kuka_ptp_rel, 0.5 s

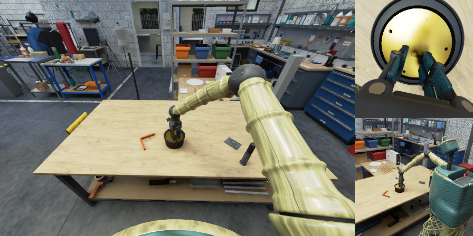R joints 109 3 36 80 -51 -47 -160, 825 35 91, 0 0 -100, 51 -86 0, 33. Torso joints 703. Base. Camera 136 2 804, 79 2 -61, 3 -100 0

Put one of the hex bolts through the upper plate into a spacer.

PTP_REL {A1 1.45, A2 0.28, A3 1.06, A4 -0.48, A5 1.05, A6 -2.03, A7 -0.90}
GRIP(60.1)
